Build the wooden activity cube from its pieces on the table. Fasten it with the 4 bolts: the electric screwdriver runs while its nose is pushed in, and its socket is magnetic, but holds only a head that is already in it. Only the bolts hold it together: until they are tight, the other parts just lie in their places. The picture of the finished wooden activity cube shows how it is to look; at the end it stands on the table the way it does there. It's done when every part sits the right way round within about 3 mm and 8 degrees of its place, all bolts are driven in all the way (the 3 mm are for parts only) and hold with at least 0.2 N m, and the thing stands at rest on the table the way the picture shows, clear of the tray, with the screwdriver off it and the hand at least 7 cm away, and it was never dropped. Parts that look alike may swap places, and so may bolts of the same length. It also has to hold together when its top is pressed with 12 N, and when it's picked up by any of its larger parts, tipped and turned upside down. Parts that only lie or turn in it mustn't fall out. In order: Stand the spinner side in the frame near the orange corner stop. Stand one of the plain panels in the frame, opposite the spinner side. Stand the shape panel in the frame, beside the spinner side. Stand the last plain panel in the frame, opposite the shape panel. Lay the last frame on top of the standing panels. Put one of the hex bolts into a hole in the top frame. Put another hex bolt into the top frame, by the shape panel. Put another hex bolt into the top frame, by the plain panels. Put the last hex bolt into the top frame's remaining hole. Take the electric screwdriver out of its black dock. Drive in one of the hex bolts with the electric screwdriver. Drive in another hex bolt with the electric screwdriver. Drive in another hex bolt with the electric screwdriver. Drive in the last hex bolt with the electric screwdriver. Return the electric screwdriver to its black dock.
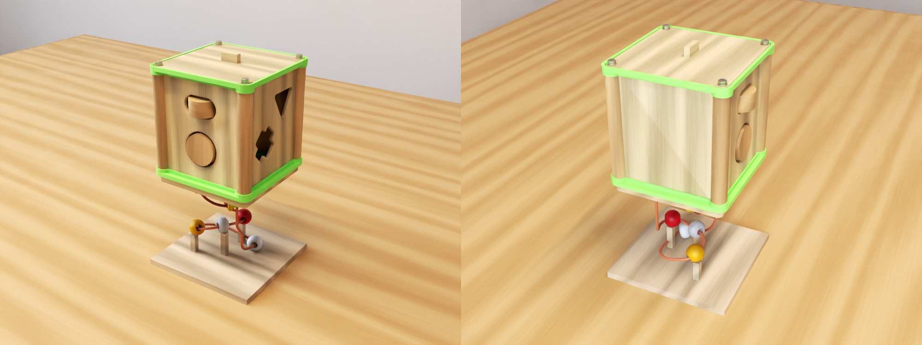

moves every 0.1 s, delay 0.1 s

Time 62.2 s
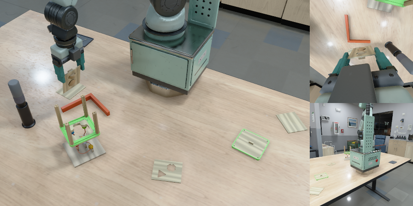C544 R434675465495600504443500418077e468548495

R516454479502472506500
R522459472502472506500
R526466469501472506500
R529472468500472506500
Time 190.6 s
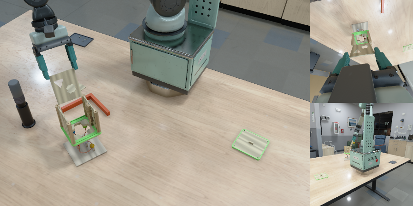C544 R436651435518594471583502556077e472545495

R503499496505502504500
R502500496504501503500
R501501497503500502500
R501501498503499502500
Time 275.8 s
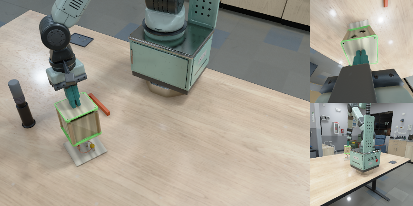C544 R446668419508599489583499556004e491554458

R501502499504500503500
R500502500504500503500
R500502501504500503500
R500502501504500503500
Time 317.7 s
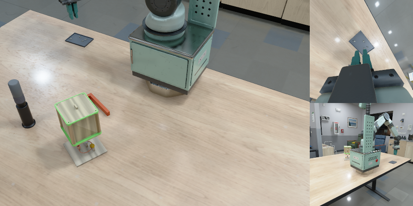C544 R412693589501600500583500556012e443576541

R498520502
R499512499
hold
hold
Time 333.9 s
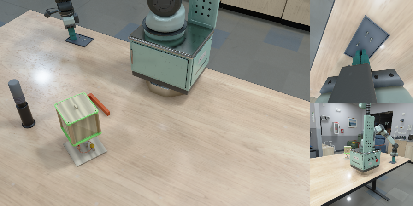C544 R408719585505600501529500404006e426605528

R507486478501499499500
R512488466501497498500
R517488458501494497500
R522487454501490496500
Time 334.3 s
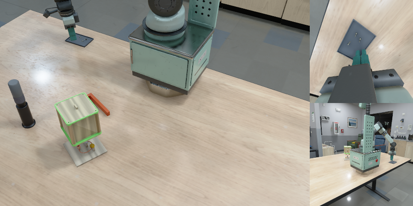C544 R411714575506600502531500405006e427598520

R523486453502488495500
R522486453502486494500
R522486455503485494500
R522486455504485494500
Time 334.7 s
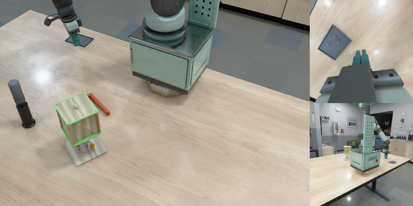C544 R420708555512599507547500412006e431587503

R522486457504486494500
R522485456504485494500
R522484456504484494500
R523484457505484495500
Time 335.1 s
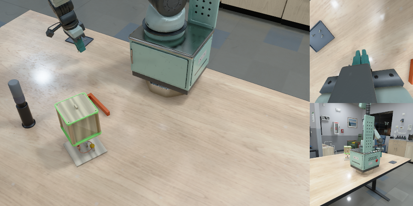C544 R429701536518597516565500424006e440580482

R523483458506484495500
R522482458506484495500
R521482457506484495500
R520481458506484496500
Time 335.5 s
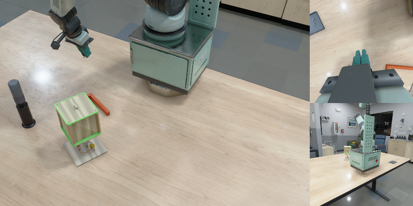C544 R438694517519594528582500443006e456574460

R520479457507483497500
R518478458507482497500
R516478458507483497500
R515478455507483497500
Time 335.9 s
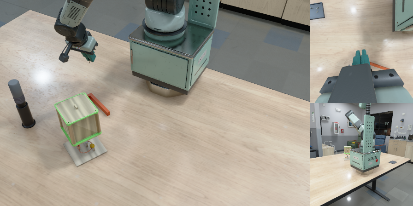C544 R446685499515590542594500465006e482572443

R513478455508483498500
R511478456508483499500
R510477455507483499500
R509476455507484500500
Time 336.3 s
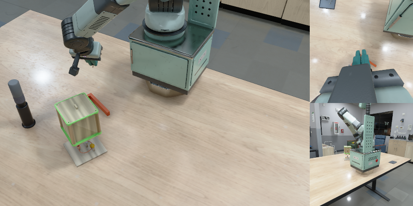C544 R451675480505584554600500491006e508571436

R508477453507484500500
R507478452508484501500
R508479452507484501500
R510479453507485501500
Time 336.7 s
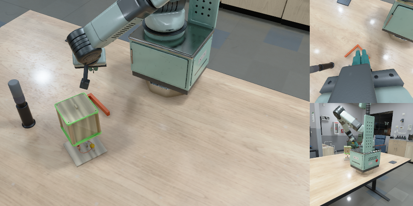C544 R454665459490578562599500515006e526573436

R510479454507485502500
R508480455506485502500
R507480452505485502500
R508482451505486503500
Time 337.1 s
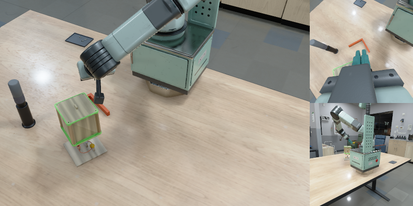C544 R458655439474571565593500537006e536576436

R508495455505488503500
R507510460504491502500
R502521476503494501500
R498527494501497501500
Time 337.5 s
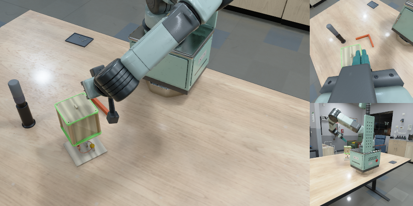C544 R461653419459565564585500553006e540583433

R497525502500498500500
R498519503
R498513503
R498509502
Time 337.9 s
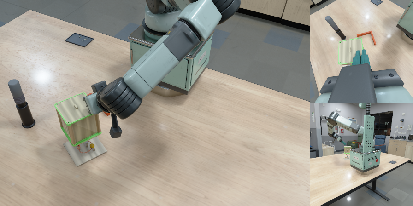C544 R460662418457564564583500556006e540589430

R498505501
hold
hold
hold
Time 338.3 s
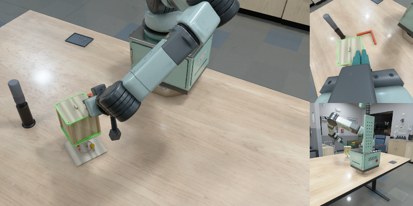C544 R459665419457564564583500556006e539590429

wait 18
R499502500
R499503500
R499504500
R500503500
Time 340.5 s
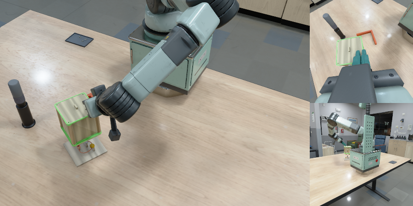C544 R459666419457564564583500556006e539591429

R500502500
hold
hold
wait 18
R501500500503500503500
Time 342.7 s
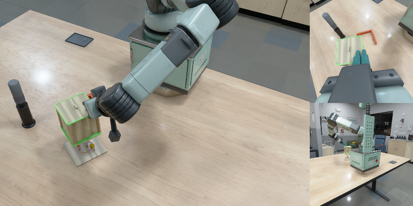C544 R459667419457564564583500556006e539591429

R501500499509500507500
R501500498514500509500
R501499498515499509500
R500499498515499509500
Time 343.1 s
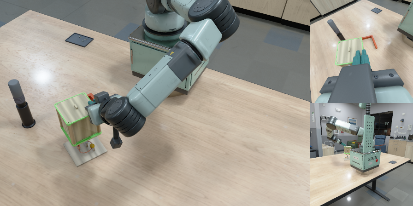C544 R460666418452550572583499556006e541599427

R500500498515500509500
R500500499511500507500
R499500500
hold
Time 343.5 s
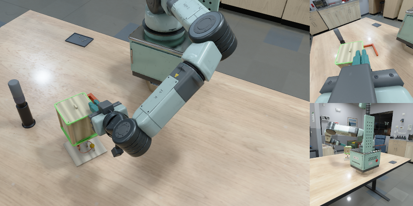C544 R460666417447531579582498557006e542612424

hold
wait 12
R500500500500500500514
R500500500500500500506
hold
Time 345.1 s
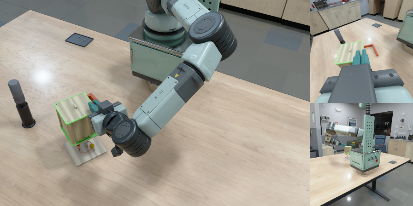C544 R460666417447531579582498557007e542612424

hold
hold
hold
hold
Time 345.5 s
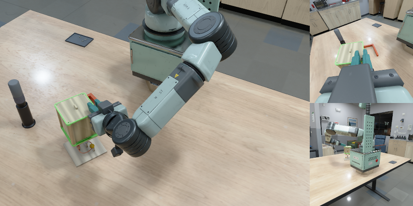C544 R460666417447531579582498557012e542612424

hold
hold
hold
hold
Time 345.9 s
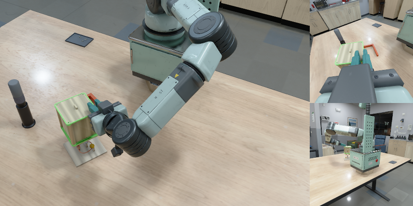C544 R460666417447531579582498557012e542612424

hold
hold
hold
hold
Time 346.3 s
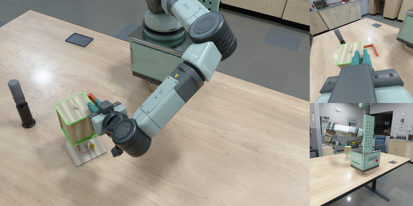C544 R460666417447531579582498557012e542612424

hold
hold
hold
hold
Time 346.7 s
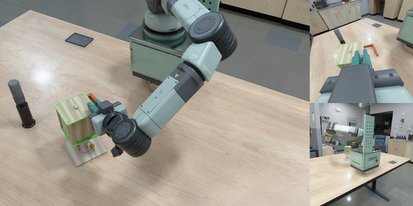C544 R460666417447531579582498557012e542612424

hold
hold
hold
hold
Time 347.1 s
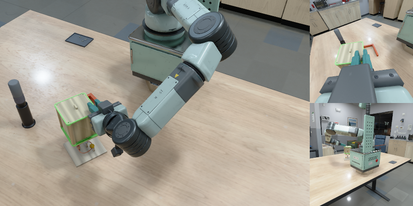C544 R460666417447531579582498557012e542612424

hold
hold
hold
hold
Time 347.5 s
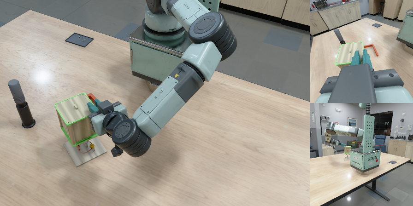C544 R460666417447531579582498557012e542612424

hold
hold
hold
hold
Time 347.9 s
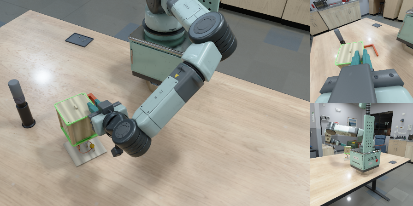C544 R460666417447531579582498557012e542612424

hold
hold
hold
hold
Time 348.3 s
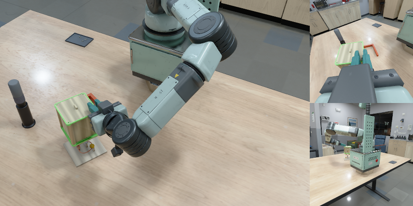C544 R460666417447531579582498557012e542612424

hold
hold
hold
hold
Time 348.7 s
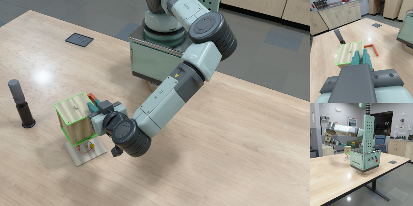C544 R460666417447531579582498557012e542612424

hold
hold
hold
hold
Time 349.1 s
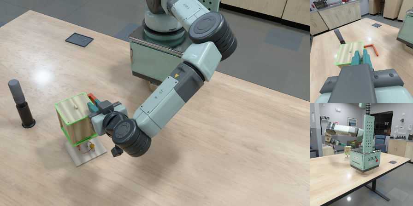C544 R460666417447531579582498557012e542612424

hold
hold
hold
hold
